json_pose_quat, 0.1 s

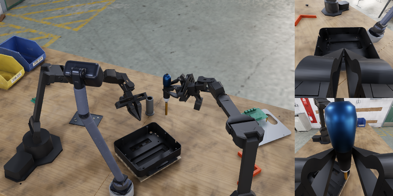R 354 -47 318, -8 94 -32, 100 8 1, 29. L 290 57 160, -49 -65 -58, -80 60 0, 1. Camera -810 -521 1282, 70 34 -63, 42 -91 -2
{"right": {"position": [0.354, -0.047, 0.318], "rotation": [0.426, -0.547, -0.601, -0.398], "gripper": 0.029}, "left": {"position": [0.290, 0.057, 0.160], "rotation": [0.409, 0.400, -0.794, 0.203], "gripper": 0.001}}

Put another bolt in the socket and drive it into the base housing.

{"right": {"position": [0.337, -0.056, 0.308], "rotation": [0.426, -0.546, -0.602, -0.396], "gripper": 0.025}, "left": {"position": [0.249, 0.049, 0.149], "rotation": [0.329, 0.370, -0.862, 0.111], "gripper": 0.000}}
